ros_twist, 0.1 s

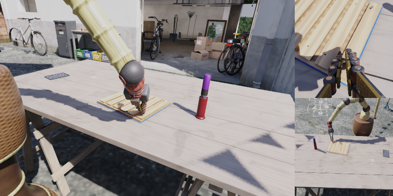R 435 -551 53, 60 17 -78, 29 -96 1, 6. Base. Camera -214 -897 437, 82 40 -41, 45 -89 4

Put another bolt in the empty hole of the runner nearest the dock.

twist: {linear: {x: 0.011, y: 0.004, z: -0.010}, angular: {x: 0.00, y: 0.00, z: 0.00}}
gripper: {position: 0.002}
cmd_vel: {linear: {x: 0.000, y: 0.000}, angular: {z: 0.00}}
